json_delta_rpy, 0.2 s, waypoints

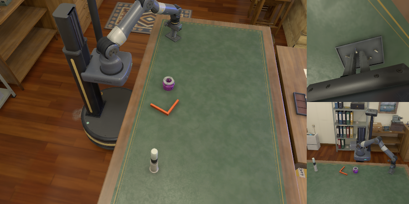R 430 466 21, 0 0 -100, -85 53 0, 12. Base. Camera 552 -1080 1205, -11 58 -80, 98 19 0

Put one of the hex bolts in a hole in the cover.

{"arm": {"position": {"x": -0.3, "y": -0.5, "z": -2.9}, "rotation": {"roll": 0.5, "pitch": 0.1, "yaw": -1.7}}}
